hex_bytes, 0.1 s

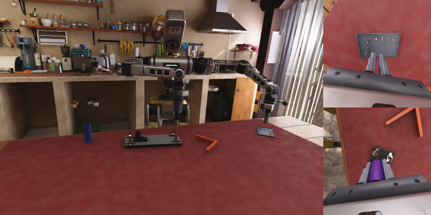R 100 338 1080, 0 100 0, 61 0 -79, 30. L 694 440 1222, -3 100 -3, -58 -4 -81, 10. Base. Camera 1274, 1 29 96, 100 -3 0

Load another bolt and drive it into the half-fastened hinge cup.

800800800800800800FFF84E7A885A82C84881BE79800800800
